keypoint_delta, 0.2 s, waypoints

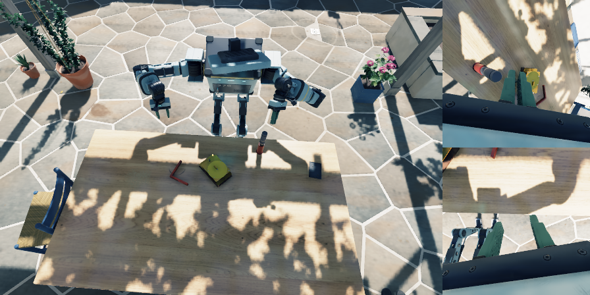R -346 1149 888, 0 99 -13, -98 -3 -18, 47. L 296 1078 794, -17 79 -59, -72 -51 -48, 6. Base. Camera 2187, 0 86 50, 100 0 0

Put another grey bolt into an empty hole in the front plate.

R500500500 L461505502498491491492485480
